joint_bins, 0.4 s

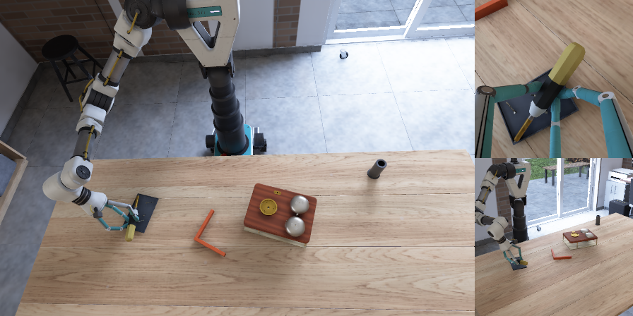R joints 30 42 -21 85 70 -87 89, 604 -341 799, 14 42 -90, 27 -89 -38, 17, tips 0 -27 199, 5 7 196, -6 7 196. Torso joints 394. Base. Camera 908 167 1808, -49 -9 -86, -2 100 -9

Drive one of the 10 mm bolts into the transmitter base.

129 129 128 131 127 127 132 29 128 128 128 128 128 128 128 128 128 128 128 128 128
